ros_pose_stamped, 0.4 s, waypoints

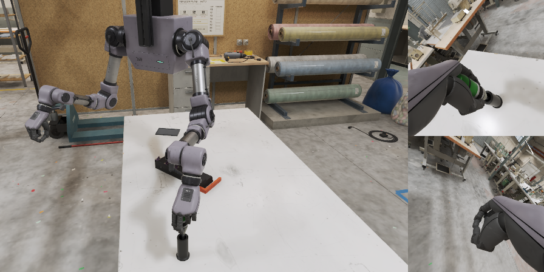R 500 -330 208, 0 0 -100, 100 0 0, 0, tips 16 41 108, 21 50 109, 5 44 70, -11 40 62, -27 38 56. L 603 471 150, -8 0 -100, -98 -17 8, 29, tips 15 -25 124, 22 -69 125, 5 -69 126, -12 -43 56, -28 -40 50. Base. Camera 1213 836 831, -81 -39 -45, -44 90 2
right_pose: {position: {x: 0.4999, y: -0.3301, z: 0.2081}, orientation: {x: -0.706, y: -0.708, z: 0.000, w: 0.001}}
right_gripper: {position: 0.0000}
right_thumb: {thumb_x: 0.0155, thumb_y: 0.0413, thumb_z: 0.1080}
right_index: {index_x: 0.0211, index_y: 0.0498, index_z: 0.1091}
right_middle: {middle_x: 0.0050, middle_y: 0.0441, middle_z: 0.0698}
right_ring: {ring_x: -0.0114, ring_y: 0.0404, ring_z: 0.0619}
right_little: {little_x: -0.0272, little_y: 0.0382, little_z: 0.0564}
left_pose: {position: {x: 0.6031, y: 0.4705, z: 0.1502}, orientation: {x: 0.764, y: -0.645, z: -0.028, w: 0.027}}
left_gripper: {position: 0.0289}
left_thumb: {thumb_x: 0.0148, thumb_y: -0.0253, thumb_z: 0.1239}
left_index: {index_x: 0.0225, index_y: -0.0694, index_z: 0.1254}
left_middle: {middle_x: 0.0050, middle_y: -0.0690, middle_z: 0.1256}
left_ring: {ring_x: -0.0118, ring_y: -0.0430, ring_z: 0.0559}
left_little: {little_x: -0.0278, little_y: -0.0402, little_z: 0.0505}
base: {forward: 0.0000, left: 0.0000, turn_left: 0.000}

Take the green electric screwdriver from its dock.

right_pose: {position: {x: 0.5003, y: -0.3297, z: 0.2080}, orientation: {x: -0.706, y: -0.708, z: 0.000, w: 0.001}}
right_gripper: {position: 0.0003}
right_thumb: {thumb_x: 0.0162, thumb_y: 0.0424, thumb_z: 0.1072}
right_index: {index_x: 0.0211, index_y: 0.0492, index_z: 0.1081}
right_middle: {middle_x: 0.0050, middle_y: 0.0441, middle_z: 0.0699}
right_ring: {ring_x: -0.0115, ring_y: 0.0404, ring_z: 0.0619}
right_little: {little_x: -0.0275, little_y: 0.0381, little_z: 0.0556}
left_pose: {position: {x: 0.6047, y: 0.4694, z: 0.2139}, orientation: {x: 0.763, y: -0.645, z: -0.028, w: 0.028}}
left_gripper: {position: 0.0139}
left_thumb: {thumb_x: 0.0198, thumb_y: -0.0638, thumb_z: 0.1074}
left_index: {index_x: 0.0205, index_y: -0.0469, index_z: 0.1179}
left_middle: {middle_x: 0.0050, middle_y: -0.0479, middle_z: 0.1166}
left_ring: {ring_x: -0.0117, ring_y: -0.0428, ring_z: 0.0558}
left_little: {little_x: -0.0274, little_y: -0.0397, little_z: 0.0510}
base: {forward: -0.0001, left: -0.0002, turn_left: 0.000}
